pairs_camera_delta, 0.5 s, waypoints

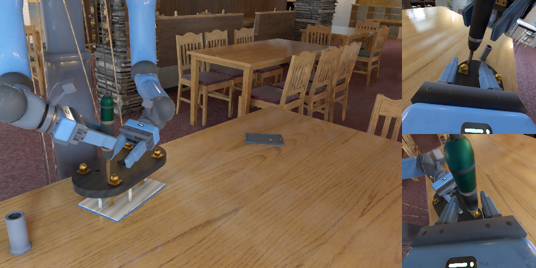R -224 6 861, 74 30 60, 46 42 -78, 52. L -207 60 925, -42 61 -67, -91 -26 33, 50. Base. Camera 573, 3 -92 -38

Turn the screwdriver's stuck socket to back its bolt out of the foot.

R: position x=-1 y=+14 z=+6 rotation rx=+0.0 ry=+0.0 rz=+0.0 | L: position x=+0 y=+0 z=+0 | base forward=+0 left=+0 turn_left=+0.0
